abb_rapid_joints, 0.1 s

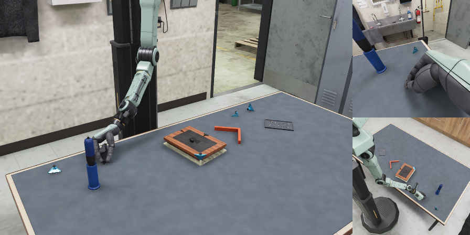R joints 50 3 62 -60 -20 130, 414 -453 17, 65 -29 -70, -41 -91 0, 3, tips 22 38 150, 22 67 150, 8 53 80, -13 50 71. Torso joints 793. Base. Camera 1615 -898 836, -74 51 -44, 56 83 1
MoveAbsJ [50.3,2.7,61.7,-59.8,-19.7,129.5], vmax, fine, tool0;
g_MoveTo 3.0;
Set_thumb [21.9,37.8,149.7];
Set_index [21.8,66.6,150.5];
Set_middle [8.3,53.1,80.3];
Set_ring [-13.2,49.8,70.9];
Set_torso [793.5];
Set_base [0.0,0.0,0.0];

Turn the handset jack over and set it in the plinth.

MoveAbsJ [50.2,2.0,64.2,-56.6,-20.9,125.2], vmax, fine, tool0;
g_MoveTo 0.0;
Set_thumb [19.3,46.5,147.8];
Set_index [22.8,60.5,149.5];
Set_middle [8.3,53.1,80.2];
Set_ring [-13.2,49.8,71.9];
Set_base [-0.2,0.0,0.0];
